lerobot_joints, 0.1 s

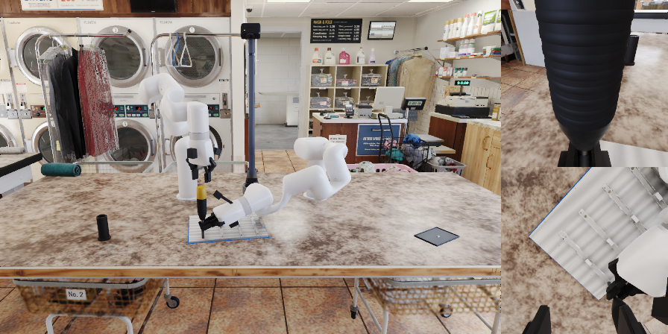R joints 74 -24 -50 131 -20 66 -109, 430 -202 231, 0 1 -100, 58 82 1, 60. L joints -11 86 66 113 -11 -31 -73, 524 -178 65, 34 -89 -30, -93 -36 -1, 10. Camera 1715 -6 627, -96 0 -27, 0 100 0
{"right_j1.pos": 74.4, "right_j2.pos": -24.3, "right_j3.pos": -49.6, "right_j4.pos": 131.4, "right_j5.pos": -19.8, "right_j6.pos": 66.0, "right_j7.pos": -108.9, "right_grip.pos": 67, "left_j1.pos": -11.2, "left_j2.pos": 86.2, "left_j3.pos": 65.6, "left_j4.pos": 112.7, "left_j5.pos": -11.1, "left_j6.pos": -31.4, "left_j7.pos": -73.3, "left_grip.pos": 11}

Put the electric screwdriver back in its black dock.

{"right_j1.pos": 72.1, "right_j2.pos": -21.0, "right_j3.pos": -47.7, "right_j4.pos": 126.7, "right_j5.pos": -16.4, "right_j6.pos": 68.4, "right_j7.pos": -95.6, "right_grip.pos": 67, "left_j1.pos": -11.3, "left_j2.pos": 86.2, "left_j3.pos": 65.7, "left_j4.pos": 112.7, "left_j5.pos": -11.1, "left_j6.pos": -31.3, "left_j7.pos": -73.2, "left_grip.pos": 0}
